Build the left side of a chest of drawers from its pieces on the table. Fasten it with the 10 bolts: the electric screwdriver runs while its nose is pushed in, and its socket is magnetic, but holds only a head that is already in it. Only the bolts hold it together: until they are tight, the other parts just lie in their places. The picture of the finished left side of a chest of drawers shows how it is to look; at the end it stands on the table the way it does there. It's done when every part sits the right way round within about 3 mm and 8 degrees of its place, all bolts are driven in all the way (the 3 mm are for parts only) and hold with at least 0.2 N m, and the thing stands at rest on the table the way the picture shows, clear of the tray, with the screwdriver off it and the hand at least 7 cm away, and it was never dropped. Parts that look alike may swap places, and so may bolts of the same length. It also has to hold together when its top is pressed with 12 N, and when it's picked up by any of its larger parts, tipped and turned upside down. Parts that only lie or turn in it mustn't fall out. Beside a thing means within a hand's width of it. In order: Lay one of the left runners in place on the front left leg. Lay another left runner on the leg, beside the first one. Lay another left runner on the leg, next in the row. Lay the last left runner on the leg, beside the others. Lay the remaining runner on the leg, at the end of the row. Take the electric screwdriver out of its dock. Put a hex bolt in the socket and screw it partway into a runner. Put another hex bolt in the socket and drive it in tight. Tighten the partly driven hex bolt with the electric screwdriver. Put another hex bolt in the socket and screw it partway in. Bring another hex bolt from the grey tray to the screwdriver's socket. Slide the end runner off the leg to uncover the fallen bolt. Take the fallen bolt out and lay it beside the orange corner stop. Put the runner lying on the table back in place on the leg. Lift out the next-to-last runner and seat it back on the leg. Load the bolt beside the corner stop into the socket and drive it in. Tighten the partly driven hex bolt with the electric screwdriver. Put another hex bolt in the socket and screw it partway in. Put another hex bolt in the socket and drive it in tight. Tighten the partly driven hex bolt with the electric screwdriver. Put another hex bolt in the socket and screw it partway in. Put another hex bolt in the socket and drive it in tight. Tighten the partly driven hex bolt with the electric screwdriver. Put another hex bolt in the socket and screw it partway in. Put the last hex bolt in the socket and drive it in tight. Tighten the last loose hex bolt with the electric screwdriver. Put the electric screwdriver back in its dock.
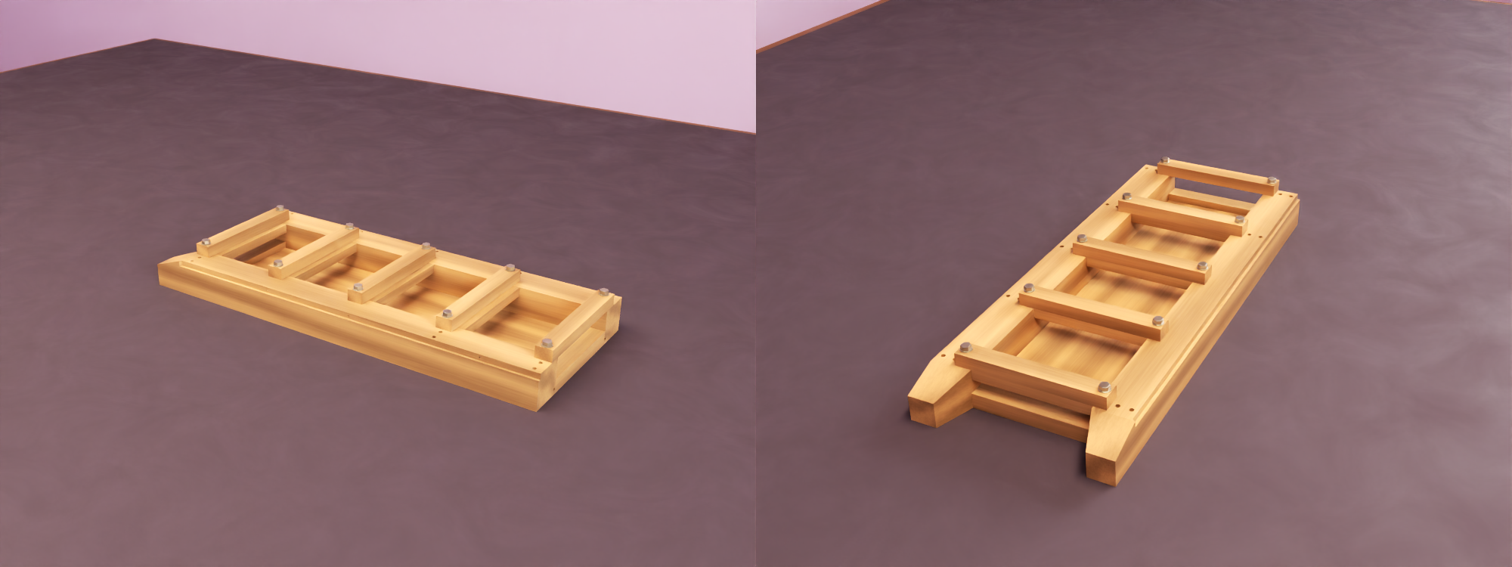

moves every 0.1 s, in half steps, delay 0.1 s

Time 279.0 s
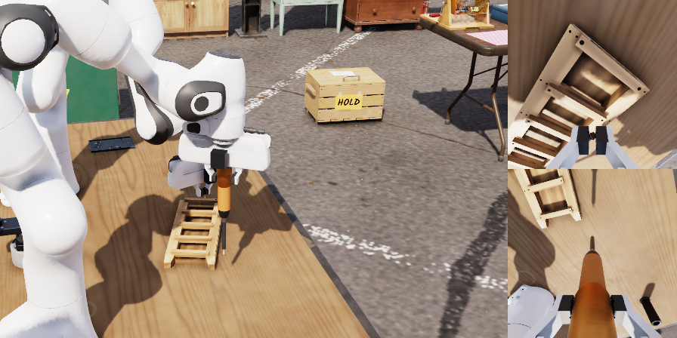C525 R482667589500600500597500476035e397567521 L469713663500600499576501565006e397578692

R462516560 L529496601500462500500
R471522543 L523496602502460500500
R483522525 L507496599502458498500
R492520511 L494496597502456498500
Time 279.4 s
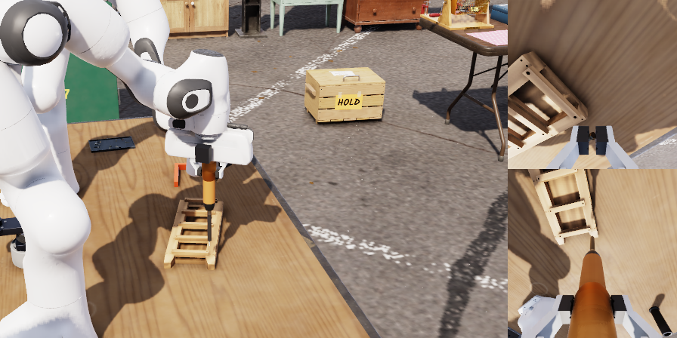C525 R475671600500600501597500476035e400566525 L475712685500600499553501585006e396577698

R499514504 L479498596502454500500
R500510502 L471500596500452500500
R500504500 L467500599500450500500
L462500601502450500500
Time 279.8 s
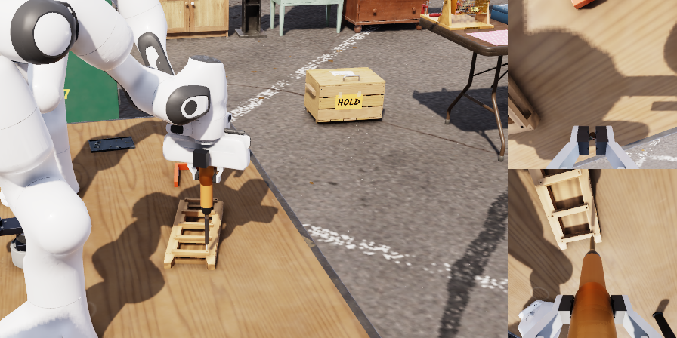C525 R474674601500600501597501476035e402566526 L470711706501600499520500598006e392576702

L460500600502450500500
L460500600502450500500
L451500594500450500500
L444498589500448500500
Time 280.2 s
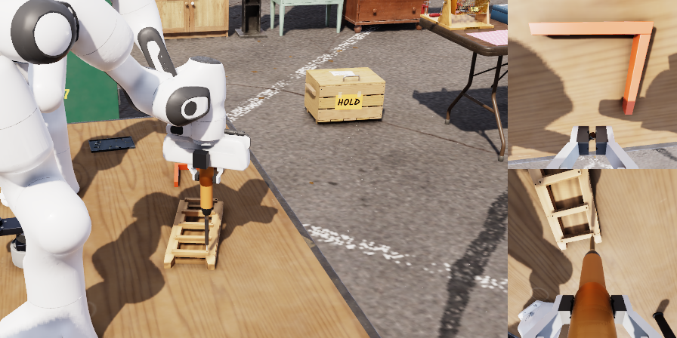C525 R474674601500600501597501476035e401566526 L461711728501600500482500598006e388574706

L437498584502446500500
L431502580502446500500
L428502580502448500500
L428500578500448500500
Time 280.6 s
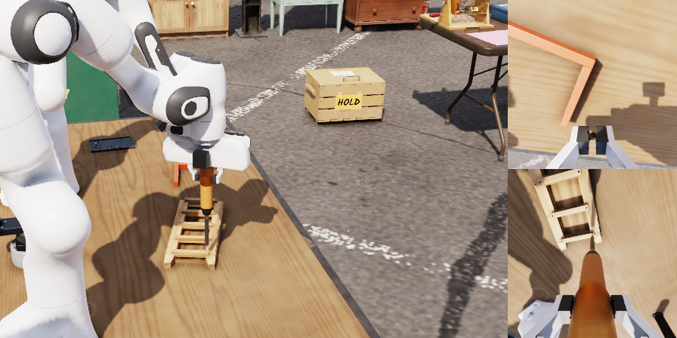C525 R474674601500600501597500476035e401566526 L447711746501600500444500583006e383573709

L425500573500446502500
L422502568500444502500
L416504563502444500500
L411506558502444500500
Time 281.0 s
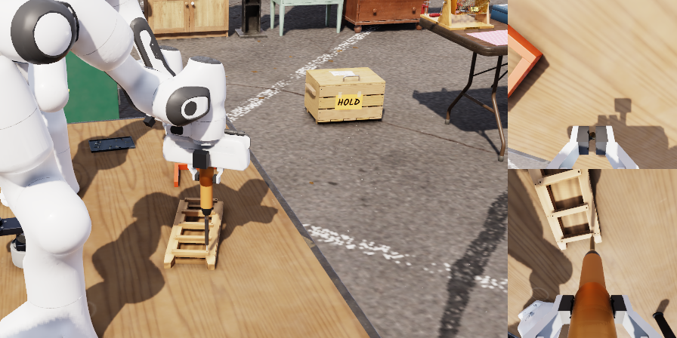C525 R474674601500600501597500476035e401566526 L431712761501600500415501553006e378572712

L409508552502444500500
L409510550500442500500
L407512541500442502500
L404516532500442502500
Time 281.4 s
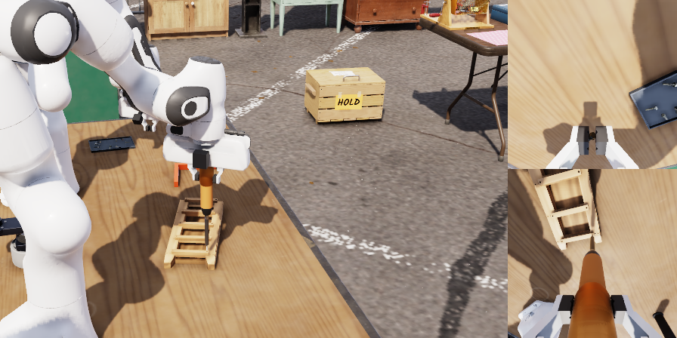C525 R474674601500600501597500476035e401566526 L411713772501600501401501512006e374571716

L401520526502440500500
L400522521502440500500
L409526517500446502500
L422530515500454502500
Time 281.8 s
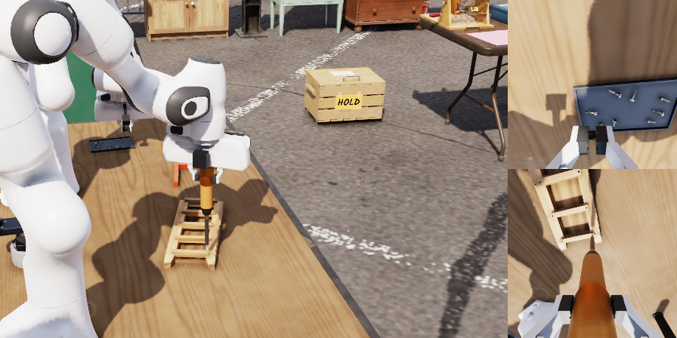C525 R474674601500600501597500476035e401566526 L390717778501600501405501468006e373573720

L443532509502468502500
L464532505502480500500
L483526503500490500500
L496520501
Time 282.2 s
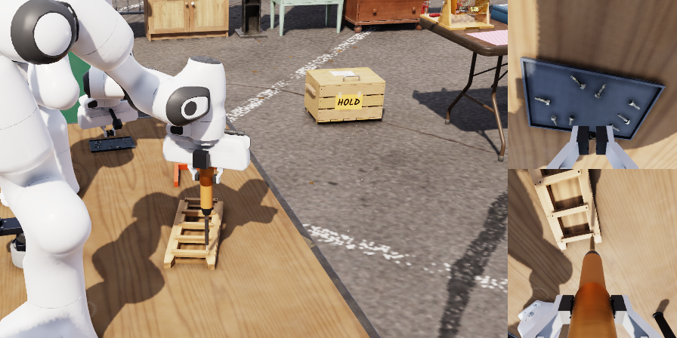C525 R474674601500600501597500476035e401566526 L378724779500600502415501448006e374576728

L502510500
hold
hold
hold
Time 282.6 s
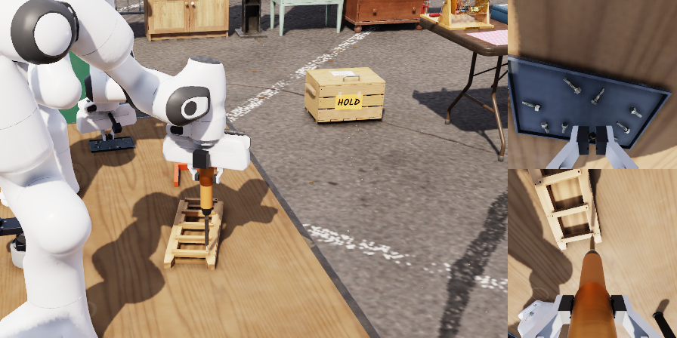C525 R474674601500600501597500476035e401566526 L378726780500600501415501448006e375577730

hold
hold
hold
hold
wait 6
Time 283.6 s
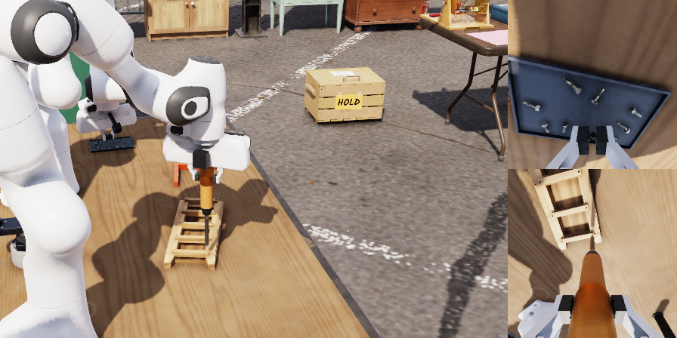C525 R474674601500600501597500476035e401566526 L378726780500600501415501448006e375577730

hold
hold
hold
hold
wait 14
